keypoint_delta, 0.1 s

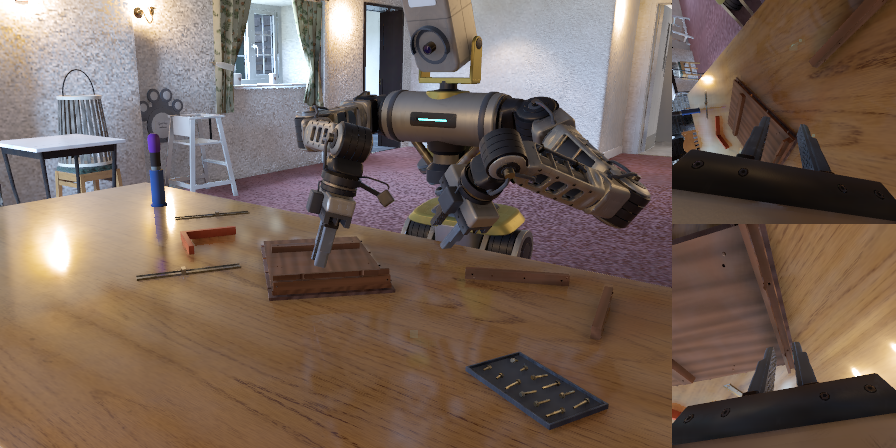R -29 319 965, -26 96 -5, 17 0 -99, 23. L 190 276 981, -29 74 60, 26 67 -70, 39. Base. Camera 1151, 0 26 97, 100 0 0

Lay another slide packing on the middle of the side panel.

R500499500 L502494503541518465549544475
